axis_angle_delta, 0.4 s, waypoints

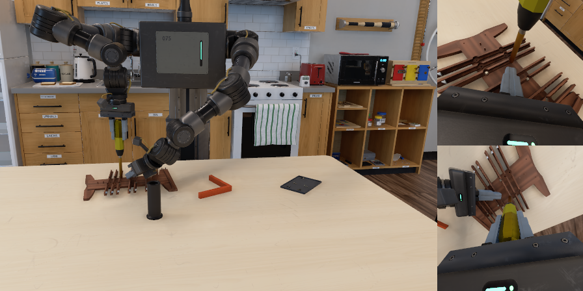R 412 -195 174, 0 0 -100, -8 -100 0, 29. L 437 -156 36, -41 -71 -57, -87 50 0, 0. Base. Camera 1677 187 503, -96 -2 -27, -3 100 2

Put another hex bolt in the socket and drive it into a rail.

right position: 0.0 0.0 -0.3; rotation: 0.70 -0.20 -0.68 0.5; gripper: 0.0
left position: 0.1 0.0 -0.3; rotation: 0.94 0.02 0.34 0.4
base: 0.0 0.0 0.0
